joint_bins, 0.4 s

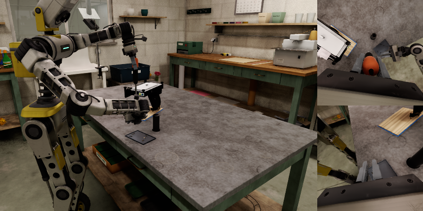R joints 47 23 -62 64 104 -78 85, 425 -35 854, -37 69 -63, 88 48 1, 13. L joints 105 31 -90 105 91 -89 69, 454 85 1127, 25 -2 -97, -9 -100 0, 34. Torso joints 482. Base. Camera 567 -1196 1336, 1 95 -32, 100 -1 0

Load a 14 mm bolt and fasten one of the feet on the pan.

163 105 92 114 95 103 101 38 144 154 127 113 138 110 135 56 126 128 128 128
